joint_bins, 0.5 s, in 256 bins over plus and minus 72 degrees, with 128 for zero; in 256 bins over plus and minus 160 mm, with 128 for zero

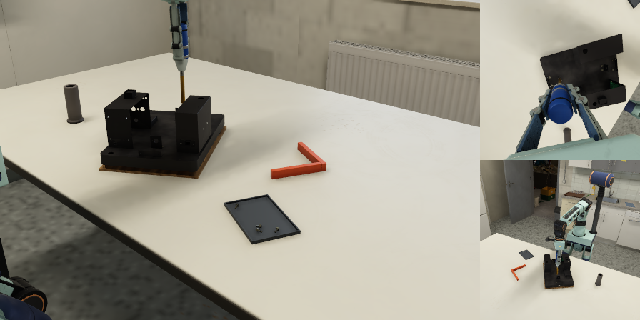R joints -23 41 -35 71 23 75 45, 618 26 229, 0 0 -100, -84 -54 0, 36. Torso joints 304. Base. Camera -203 -953 514, 66 62 -42, 69 -73 0

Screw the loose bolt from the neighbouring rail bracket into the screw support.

135 141 131 105 131 137 132 2 128 128 128 128
